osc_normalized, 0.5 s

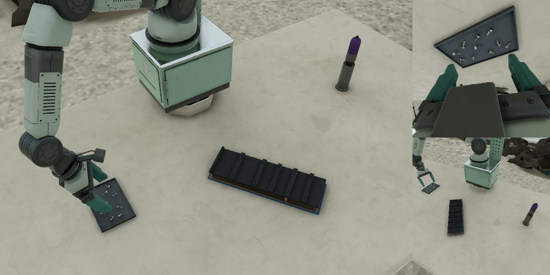R 276 -405 59, 12 41 -90, -96 28 0, 94. Camera 944 -500 898, -59 36 -72, 53 85 -1

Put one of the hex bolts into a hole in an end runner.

[-0.045, 0.081, 0.073, 0.233, -0.048, 0.293, 0.15]
